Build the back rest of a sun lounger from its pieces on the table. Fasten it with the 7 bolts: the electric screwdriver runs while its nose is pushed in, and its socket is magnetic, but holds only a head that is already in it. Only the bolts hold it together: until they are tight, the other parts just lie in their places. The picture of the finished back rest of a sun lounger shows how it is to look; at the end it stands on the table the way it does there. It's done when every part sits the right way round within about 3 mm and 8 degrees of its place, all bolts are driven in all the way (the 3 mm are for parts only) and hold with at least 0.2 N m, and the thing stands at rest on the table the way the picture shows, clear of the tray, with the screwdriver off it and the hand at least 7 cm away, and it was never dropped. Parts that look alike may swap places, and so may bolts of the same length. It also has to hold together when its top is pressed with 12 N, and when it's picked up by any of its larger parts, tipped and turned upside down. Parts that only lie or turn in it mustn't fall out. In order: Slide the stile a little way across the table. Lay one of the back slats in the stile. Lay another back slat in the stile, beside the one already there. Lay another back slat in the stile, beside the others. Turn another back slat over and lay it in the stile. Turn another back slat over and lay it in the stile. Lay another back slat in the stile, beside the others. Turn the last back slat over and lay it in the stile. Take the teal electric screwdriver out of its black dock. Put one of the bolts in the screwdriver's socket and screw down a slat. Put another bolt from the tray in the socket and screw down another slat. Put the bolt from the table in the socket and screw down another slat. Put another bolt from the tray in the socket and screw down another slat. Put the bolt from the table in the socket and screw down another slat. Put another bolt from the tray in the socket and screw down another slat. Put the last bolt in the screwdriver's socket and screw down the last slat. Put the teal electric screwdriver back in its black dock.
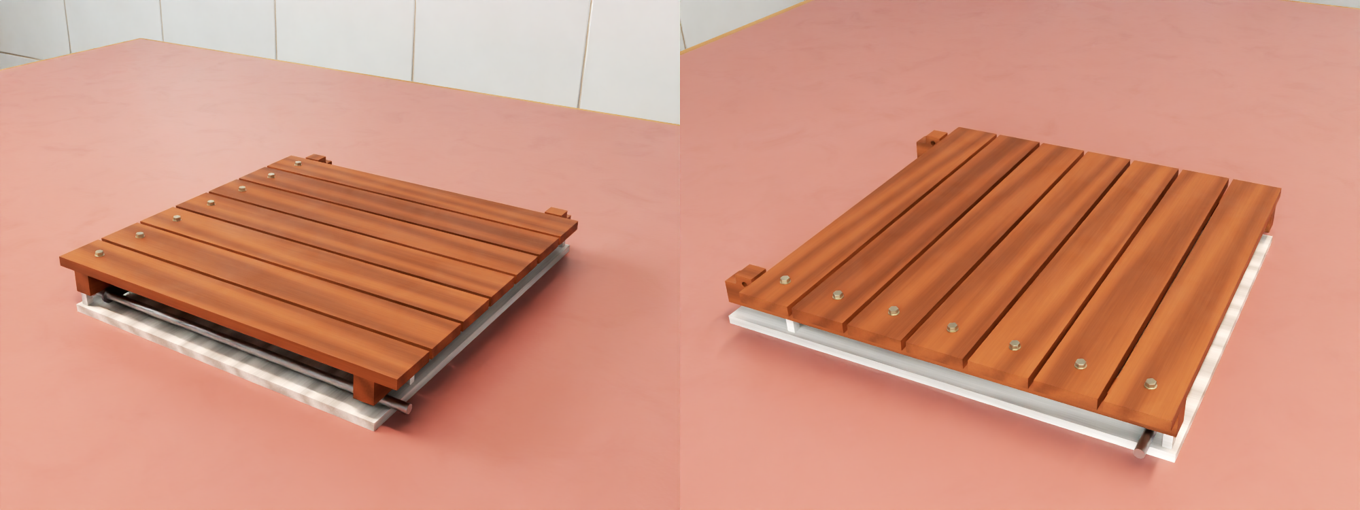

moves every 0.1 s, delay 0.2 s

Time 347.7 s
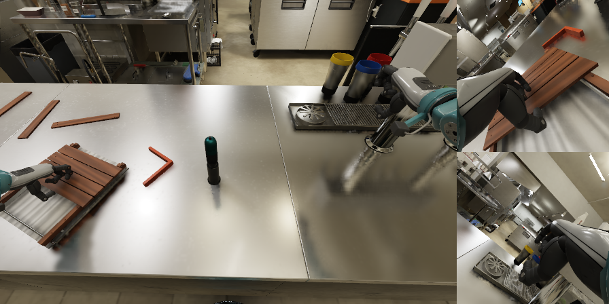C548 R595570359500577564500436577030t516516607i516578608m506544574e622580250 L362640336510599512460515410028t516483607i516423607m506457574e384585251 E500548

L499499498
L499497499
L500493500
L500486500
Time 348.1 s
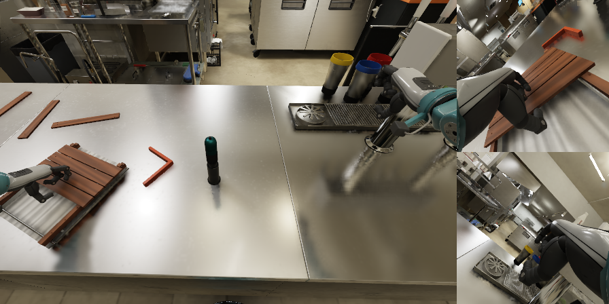C548 R595570359500577564500436577030t516516607i516578608m506544574e622580250 L362640334510599512460515410030t516484607i516422607m506457574e383585250 E500548

L501480500
L500478500
L500480500
L500487500
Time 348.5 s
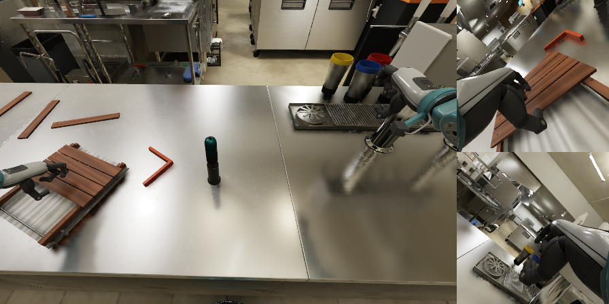C548 R595570359500577564500436577030t516516607i516578608m506544574e622580250 L362636334509599512460515410030t516484607i516422607m506457574e382584248 E500548

hold
hold
L500500500
hold
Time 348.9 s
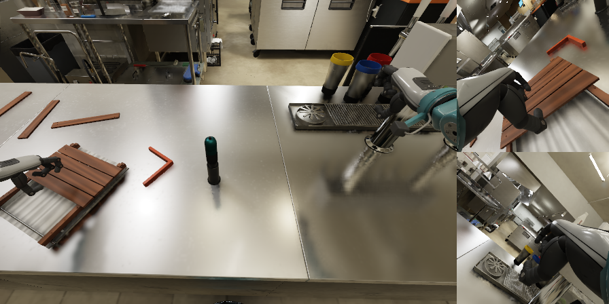C548 R595570359500577564500436577030t516516607i516578608m506544574e622580250 L362629334509599512460515410030t516484607i516422607m506457574e380582247 E500548

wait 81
L500499500
L500496500
L499491500
L499482499
L499472499
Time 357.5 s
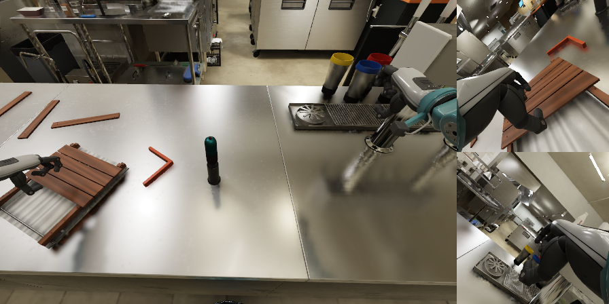C548 R595570359500577564500436577030t516516607i516578608m506544574e622580250 L362627334510599512460515410030t516484607i516422607m506457574e380582247 E500548

L499462498
L500456499
L501454500
L501456501
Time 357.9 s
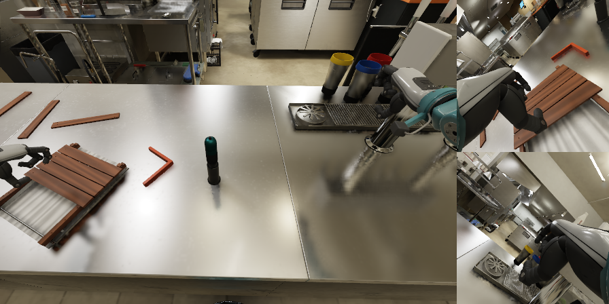C548 R595570359500577564500436577030t516516607i516578608m506544574e622580250 L362617334509599512460515410030t516484607i516422607m506457574e377578245 E500548

L501461501
L501467500
L501476500
L501485499
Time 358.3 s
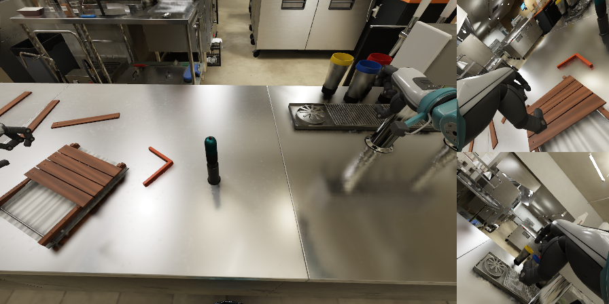C548 R595570359500577564500436577030t516516607i516578608m506544574e622580250 L362597334509599512460515410030t516484607i516422607m506457574e373571245 E500548

hold
hold
L499500500
hold
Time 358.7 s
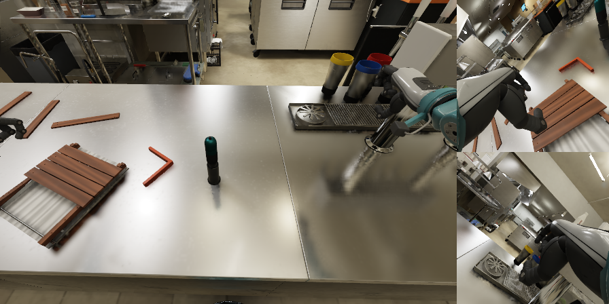C548 R595570359500577564500436577030t516516607i516578608m506544574e622580250 L362591334509599512460515410030t516484607i516422607m506457574e372568245 E500548

L500500500
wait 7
B500501499
B499509492
B498523481
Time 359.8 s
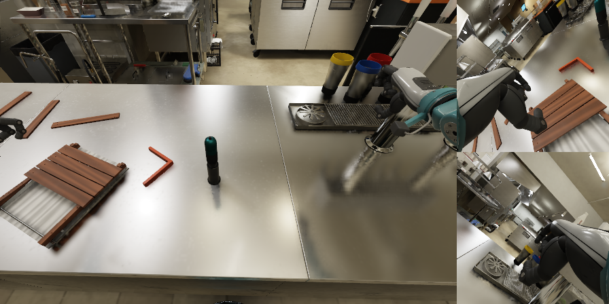C548 R595570359500577564500436577030t516516607i516578608m506544574e622580250 L362591334510599512460515410030t516484607i516422607m506457574e372568245 E500548

B497538469
L497502500500500499500 B497549460
B497555455
B497555455
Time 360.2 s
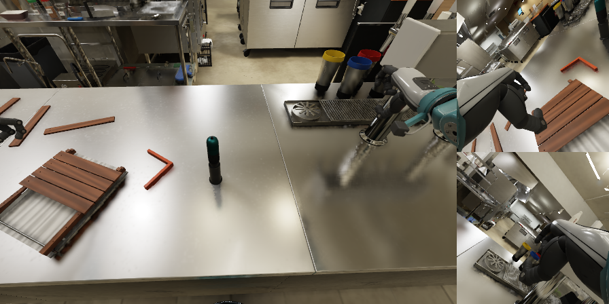C548 R595570360500577564500436577030t516516607i516578608m506544574e624580252 L362591334509599512460515410030t516484607i516422607m506457574e374568244 E500548

B497551458
B498542465
B498530475
B499515487
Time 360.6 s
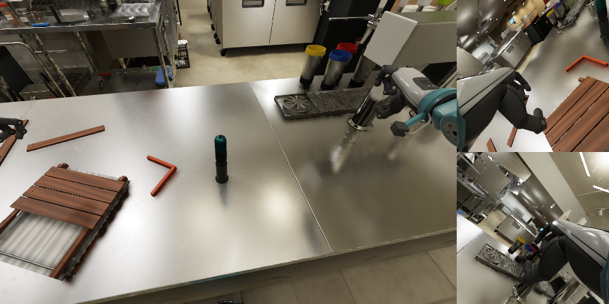C548 R595570359500577564500436577030t516516607i516578608m506544574e624580252 L363591334510599512460515410030t516484607i516422607m506457574e375568244 E500548

B498507493
B495513488
B491528476
B487542465
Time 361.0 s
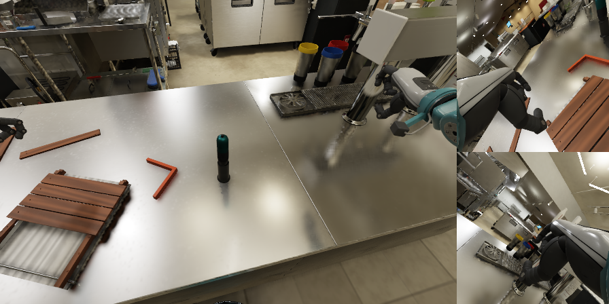C548 R595571359500577564500436577030t516516607i516578608m506544574e622580250 L362591334510599512460515410030t516484607i516422607m506457574e372568245 E500548

B484551458
B483554455
B484552456
B486545461
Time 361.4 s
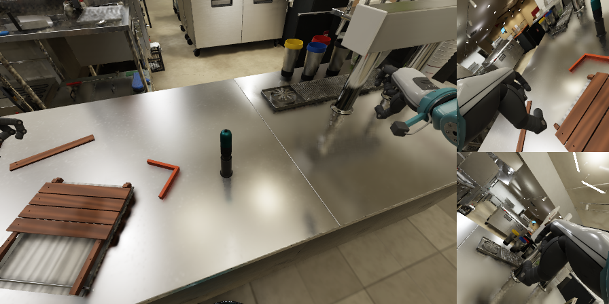C548 R595570359500577564500436577030t516516607i516578608m506544574e624580253 L362591334510599512460515410030t516484607i516422607m506457574e375568245 E500548

B489535470
B493522481
B496509492
B495508492
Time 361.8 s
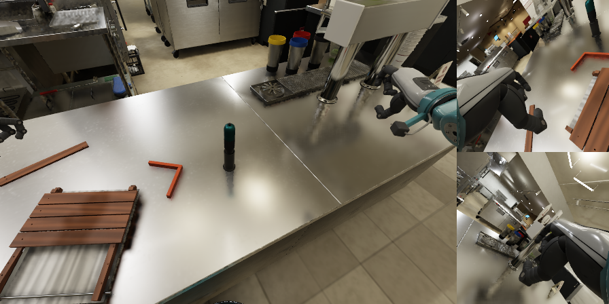C548 R596570359500577564500436577030t516516607i516578608m506544574e622580250 L363591334510599512460515410030t516484607i516422607m506457574e373568246 E500548

B488518482
B480531469
B475542460
B472548454
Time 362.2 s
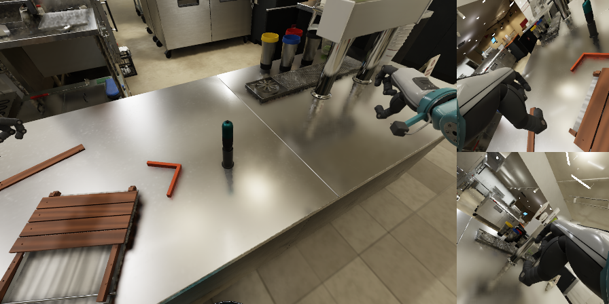C548 R595571359500577564500436577030t516516607i516578608m506544574e622580252 L362591333510599512460515410030t516484607i516422607m506457574e373568244 E500548

B472548453
B474544457
B478537465
B484526475
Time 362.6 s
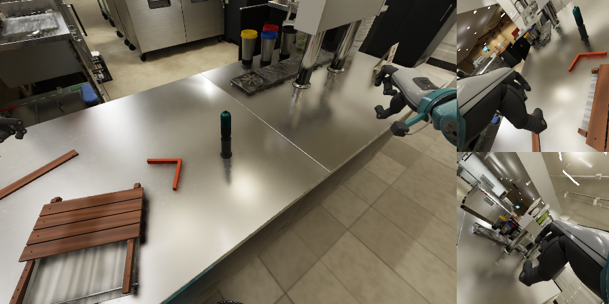C548 R595570360500577564500436577030t516516607i516578608m506544574e624580253 L362591334510599512460515410030t516484607i516422607m506457574e374568245 E500548

B492513487
hold
hold
hold
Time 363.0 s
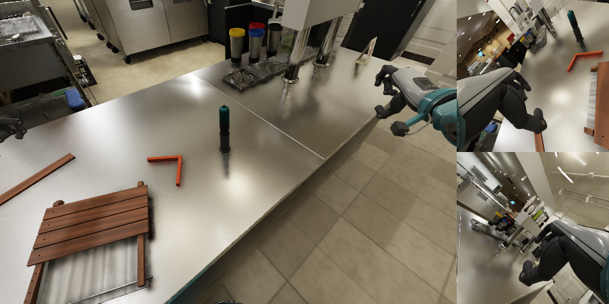C548 R596570360500577564500436577030t516516607i516578608m506544574e622580250 L363591334510599512460515410030t516484607i516422607m506457574e373568246 E500548

hold
hold
hold
hold
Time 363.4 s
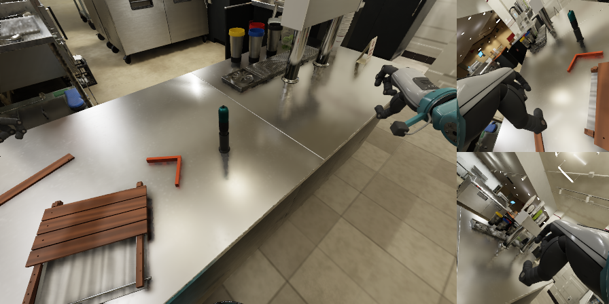C548 R595570360500577564500436577030t516516607i516578608m506544574e622580250 L362591334510599512460515410030t516484607i516422607m506457574e372568246 E500548

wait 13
R500503500 L500503500
R500510501e498512501 L500509500e501511502
R500518501e498522503 L500518501e501521503
R500525502499500500500e499529504 L501526502499500500500e500529503
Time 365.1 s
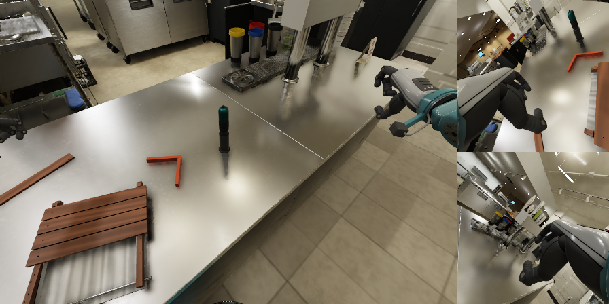C548 R595571359500577564500436577030t516516607i516578608m506544574e622580249 L362592334510599512460515410030t516484607i516422607m506457574e372568245 E500548

R500528501e500532504 L500528501e500532503
R500530500e501535503 L500530500e499535502
R500531500e502536503 L500531500e498537502
R500529500e504536504 L500529500e497537502
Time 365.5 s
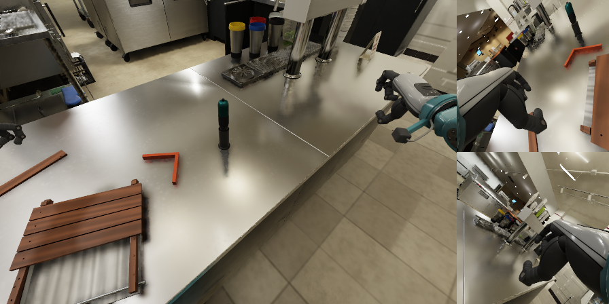C548 R595572356500577563500437577030t516516607i516578608m506544574e621581246 L362593330510599511460514409030t516484607i516422607m506457574e373569243 E500548

R500524499e505533505 L500524500e496533502
R500518499e506527506 L500518499e495527501
R500509499501500500500e506519505 L500510499e495519501
R500502499 L499502500
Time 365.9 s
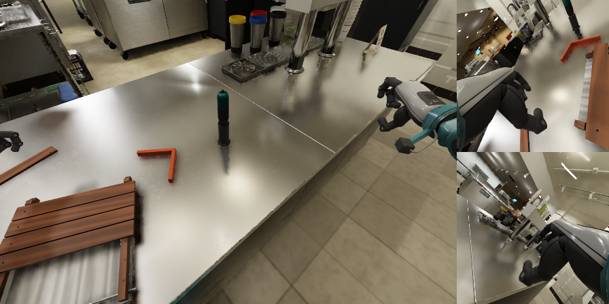C548 R595574351500577563500437577030t516516607i516578608m506544574e619584242 L362595325510599511460514409030t516484607i516422607m506457574e374573239 E500548

L500499500
L500498499501500500500
hold
R500502501
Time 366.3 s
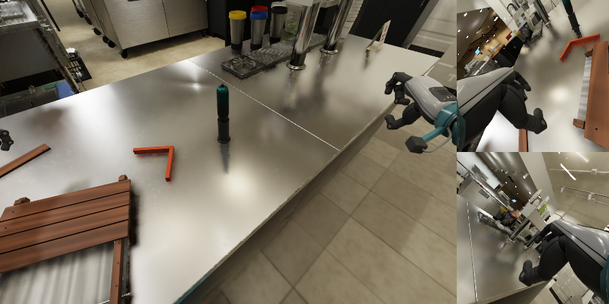C548 R595570349500577564500436577030t516516607i516578608m506544574e621584241 L362591323510599511460514410030t516484607i516422607m506457574e373572237 E500548

hold
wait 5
L499501501500499500500
L497502501500497500500
L493504502499493500500
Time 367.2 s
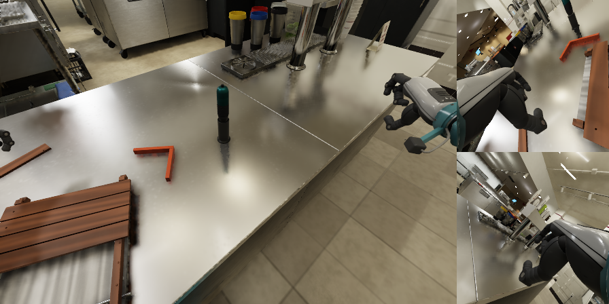C548 R595570349500577564500436577030t516516607i516578608m506544574e621584241 L362591323510599512460515410030t516484607i516422607m506457574e373573237 E500548

L489506503498489500500
L486507504498485500500
L484508505498483500500
L482509506498481500500
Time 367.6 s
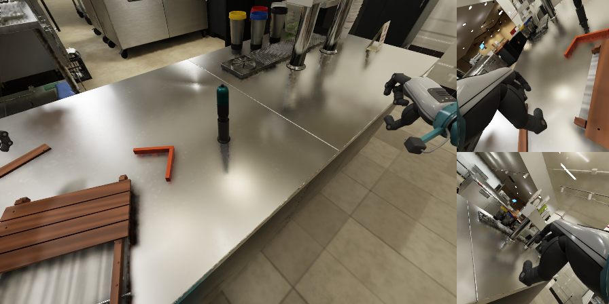C548 R595570349500577564500436577030t516516607i516578608m506544574e621584241 L360593324509599511469514406030t516484607i516422607m506457574e373573237 E500548

L481510506498481500500
L482510505498481501500
L482509505498481501500
L482508505498481500500
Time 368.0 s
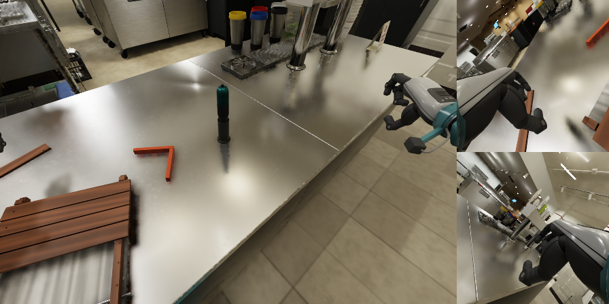C548 R595570349500577564500436577030t516516607i516578608m506544574e621584241 L352596326507599510495510401030t516484607i516422607m506457574e374574236 E500548

L481508505498481500500
L481508505498481501500
L481507505498481501500
L481507506498481501500
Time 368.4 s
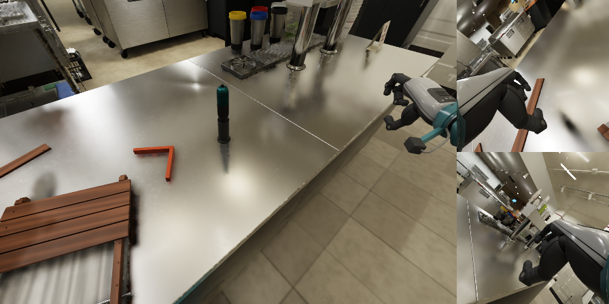C548 R595570349500577564500436577030t516516607i516578608m506544574e621584241 L344600328504600508523507403030t516484607i516422607m506457574e374574237 E500548

L482508506498481500500
L482509506498481500500
L481510506498481501500
L482510506498481501500
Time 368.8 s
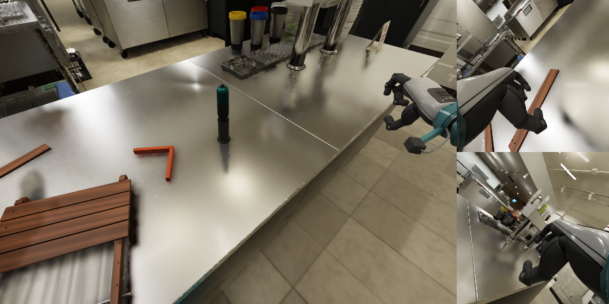C548 R595570349500577564500436577030t516516607i516578608m506544574e621584241 L337603330502600506546504411030t516484607i516422607m506457574e374573242 E500548

L483509506498481500500
L483508505498483500500
L484509504498485501500
L488507503499488501500
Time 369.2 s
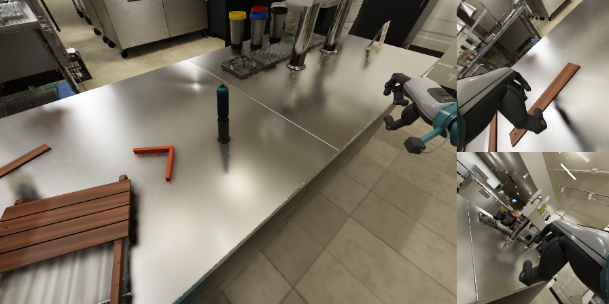C548 R595570349500577564500436577030t516516607i516578608m506544574e621584241 L329607332501600503569502427030t516484607i516422607m506457574e376572250 E500548

L492504502499492501500
L496502501499495501500
L498501500
L500500500500500500500
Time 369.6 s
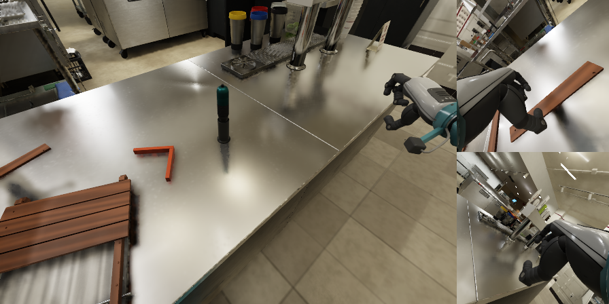C548 R595570349500577564500436577030t516516607i516578608m506544574e621584241 L323610334500600501582500443030t516484607i516422607m506457574e379571257 E500548

hold
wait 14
L500501500
L499504500
L499509500
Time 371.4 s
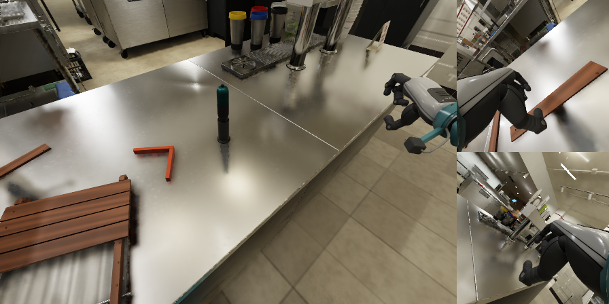C548 R595570349500577564500436577030t516516607i516578608m506544574e621584241 L322610334500600500584500445030t516484607i516422607m506457574e379571258 E500548

L500515500
L500520500
L500523500501500500500
L500521499
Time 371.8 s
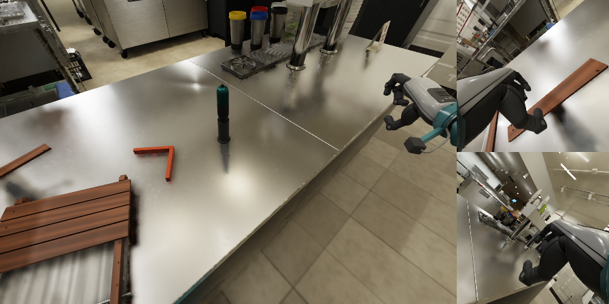C548 R595570349500577564500436577030t516516607i516578608m506544574e621584241 L322614334500600500584500445030t516484607i516422607m506457574e380572258 E500548

L500516499
L500511500
L500507501
L500504500
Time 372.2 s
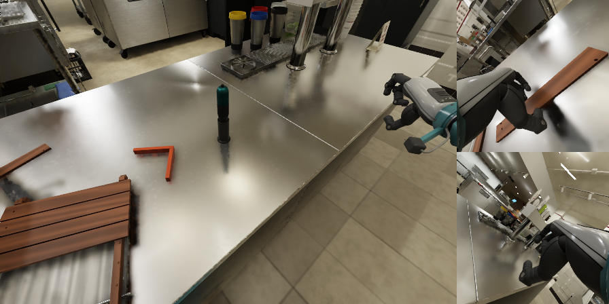C548 R595570349500577564500436577030t516516607i516578608m506544574e621584241 L322622334500600501584500445030t516484607i516422607m506457574e381575258 E500548

L500501500
hold
hold
hold
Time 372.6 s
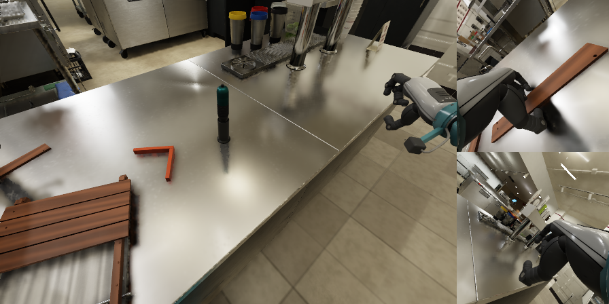C548 R595570349500577564500436577030t516516607i516578608m506544574e621584241 L322625334500600501584501445030t516484607i516422607m506457574e382575258 E500548

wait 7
L500502500
hold
L500502500
hold
L500502500
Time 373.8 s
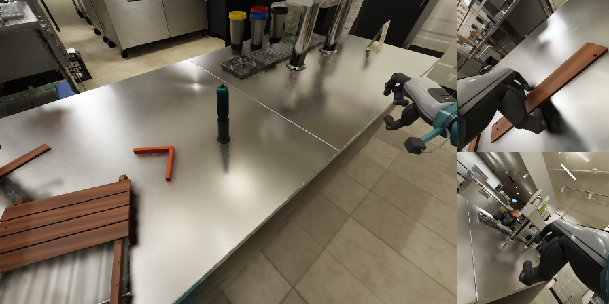C548 R595570349500577564500436577030t516516607i516578608m506544574e621584241 L322625334500600501584501445030t516484607i516422607m506457574e382575258 E500548

hold
L500503500
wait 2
Lt500495499i500505500
hold
Li500505500
Lt501497500i501505500
hold
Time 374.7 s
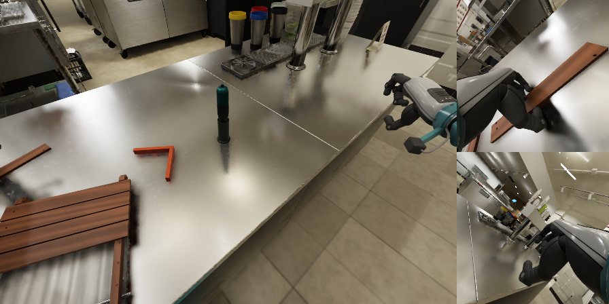C548 R595570349500577564500436577030t516516607i516578608m506544574e621584241 L322625334500600501584501445025t516481606i516425607m506457574e382575259 E500548

Li500504501
L500503500t500501500i500501500
Lt500496499i501505498m500500498
Lt500492498i501508497m500500497
Lt500491498m500500497
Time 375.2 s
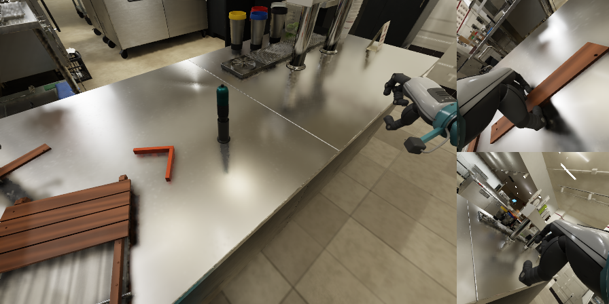C548 R595570349500577564500436577030t516516607i516578608m506544574e621584241 L322625334500600501584501445021t517479606i517430607m506457574e382575259 E500548

Lt501490498i502510497m500500497
Lm500500497
Lm500500497
Li501510497m500500497
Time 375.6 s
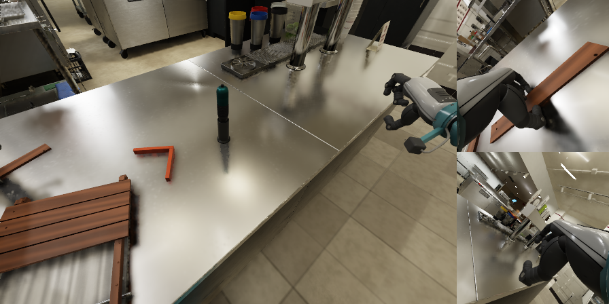C548 R595570349500577564500436577030t516516607i516578608m506544574e621584241 L322625334500600501584501445020t517478606i517430607m506457570e382575259 E500548

Lm500500497
Lm500500497e505508503
hold
Lm500499498
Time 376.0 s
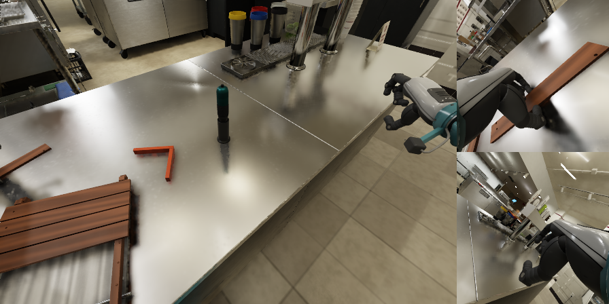C548 R595570349500577564500436577030t516516607i516578608m506544574e621584241 L322625334500600501584501445020t517478606i517430607m506457566e382575259 E500548

hold
Lm500499499
Lm500499499
hold
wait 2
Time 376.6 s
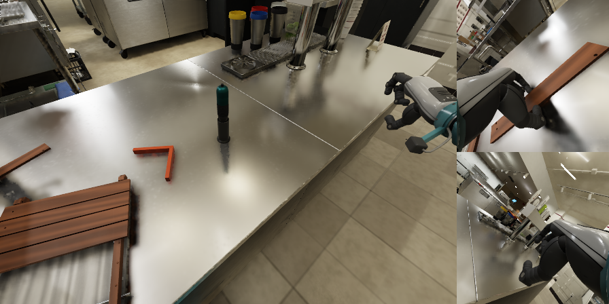C548 R595570349500577564500436577030t516516607i516578608m506544574e621584241 L322625334500600501584501445020t517478606i517430607m506455563e383577259 E500548

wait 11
L500502500
L500498500
L500493500
L500484500
L500477500
L500469500
L500462501
